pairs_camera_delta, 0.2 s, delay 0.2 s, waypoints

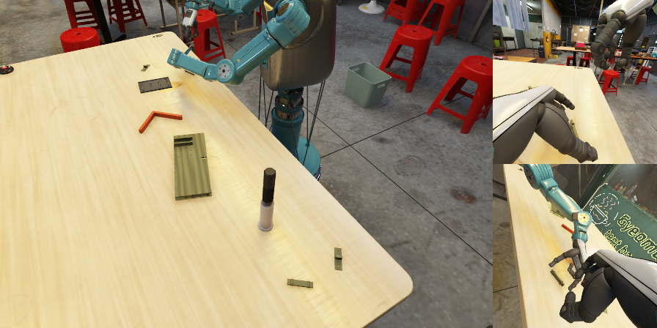R -264 -610 1597, 5 74 67, -42 62 -66, 18, tips 17 24 107, 17 70 108, 6 44 74. L -288 -490 1609, 44 11 89, 78 44 -44, 56, tips 15 1 125, 15 -95 126, 6 -44 74. Base. Camera 833, 1 -71 -71

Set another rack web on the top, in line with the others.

R: position x=+0 y=+1 z=+0 rotation rx=-0.1 ry=-0.4 rz=-0.5 index index_x=+0 index_y=+0 index_z=+0 middle middle_x=+0 middle_y=+0 middle_z=+0 | L: position x=-1 y=+4 z=+0 rotation rx=-0.4 ry=-0.4 rz=+0.2 index index_x=+1 index_y=+0 index_z=+0 middle middle_x=+0 middle_y=+0 middle_z=+0 | base forward=+0 left=+0 turn_left=+0.0
